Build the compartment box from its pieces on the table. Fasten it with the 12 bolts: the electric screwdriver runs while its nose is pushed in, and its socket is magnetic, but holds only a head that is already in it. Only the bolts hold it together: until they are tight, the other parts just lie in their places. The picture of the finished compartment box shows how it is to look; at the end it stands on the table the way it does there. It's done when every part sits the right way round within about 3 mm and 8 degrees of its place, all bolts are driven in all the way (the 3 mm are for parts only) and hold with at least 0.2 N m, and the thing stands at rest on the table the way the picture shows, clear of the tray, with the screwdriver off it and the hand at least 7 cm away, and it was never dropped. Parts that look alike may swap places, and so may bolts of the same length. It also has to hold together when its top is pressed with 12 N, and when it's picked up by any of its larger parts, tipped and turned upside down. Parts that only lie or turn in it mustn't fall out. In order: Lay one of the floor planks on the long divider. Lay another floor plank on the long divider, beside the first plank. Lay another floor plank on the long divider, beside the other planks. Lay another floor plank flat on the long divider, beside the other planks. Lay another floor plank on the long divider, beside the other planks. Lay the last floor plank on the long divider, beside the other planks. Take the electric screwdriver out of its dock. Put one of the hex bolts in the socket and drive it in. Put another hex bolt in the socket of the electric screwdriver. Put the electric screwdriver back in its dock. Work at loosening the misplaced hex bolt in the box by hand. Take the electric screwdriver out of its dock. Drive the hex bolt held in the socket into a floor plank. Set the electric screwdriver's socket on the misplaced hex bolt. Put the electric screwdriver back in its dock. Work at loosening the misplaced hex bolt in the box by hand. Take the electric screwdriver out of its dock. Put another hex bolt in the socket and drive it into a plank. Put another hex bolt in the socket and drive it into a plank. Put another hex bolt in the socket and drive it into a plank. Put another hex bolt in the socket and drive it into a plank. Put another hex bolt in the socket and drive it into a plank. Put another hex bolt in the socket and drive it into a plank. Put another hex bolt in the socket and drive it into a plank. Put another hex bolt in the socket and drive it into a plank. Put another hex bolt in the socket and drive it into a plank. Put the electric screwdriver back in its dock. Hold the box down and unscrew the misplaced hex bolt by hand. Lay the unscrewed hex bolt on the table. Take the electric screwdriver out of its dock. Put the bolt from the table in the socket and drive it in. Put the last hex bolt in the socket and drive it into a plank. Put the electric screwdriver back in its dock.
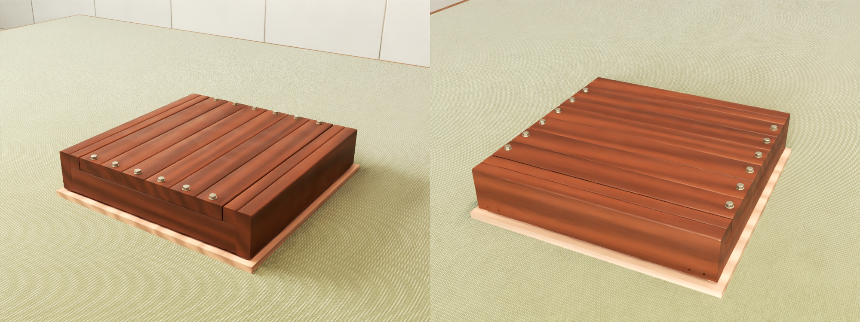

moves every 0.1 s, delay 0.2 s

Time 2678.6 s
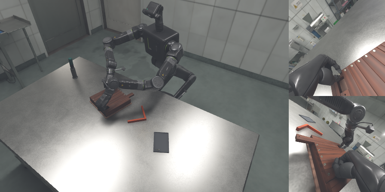C544 R434759532500593464495464407000t534568598i521543563m505540564r490538559l478537555e418716648 L426755479500600500576500565000t509461625i523449624m507455568r490458560l478459555e519723514

Li498505498r500500501
Lt507493498
Lt506492497i498506497l500500501
Lt506491497i498507497
Lt506490496
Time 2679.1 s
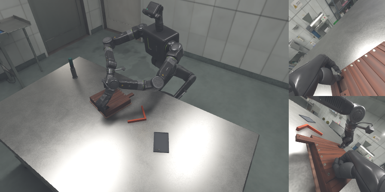C544 R434759532500593464496464407000t534568598i521543563m505540564r490538559l478537555e418716648 L426755479500600500576500565000t512462625i520448625m507455569r490458561l478459555e519723514

hold
Li500509497
Lt501500500i499499500
Lt500503500i499496500m500500501
Lt501504500i500495500
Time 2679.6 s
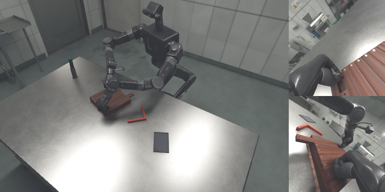C544 R433759532500593464496464407000t534568598i521543563m505540564r490538559l478537555e418716648 L426756479500600500576500565000t516463625i517447625m507455569r490458561l478459556e520723514

Lt499502499
Lt494500500i504499500
Lt491497500i508502500
Lt491495500i509505500
Lt496494499i505505499
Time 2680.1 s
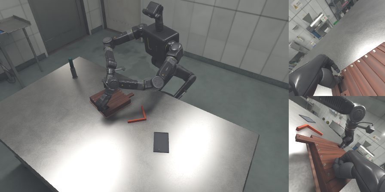C544 R433759532500593464495464407000t534568598i521543563m505540564r490538559l478537555e418716648 L426755479500600500576500565003t512467625i519443625m507455570r490458561l478459556e519723514

Lt502493499i499507498
Lt505491498i495510497
Lt507490498i495510497
Lt508494499i497505498
Li498505498
